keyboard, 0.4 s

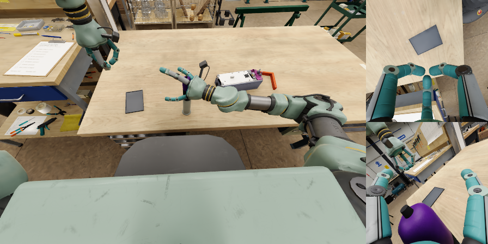R -49 354 396, -89 3 45, 23 89 40, 142, tips 0 -82 146, 71 41 146, -71 41 146. L -293 315 433, 0 100 0, 27 0 -96, 10, tips 0 13 133, 11 -6 132, -12 -7 132. Base. Camera 537, 0 87 49, 100 0 0

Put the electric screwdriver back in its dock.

R> d39 r2 s20 L> z56 thumb 0 23 13 index 21 -11 12 middle -20 -11 12
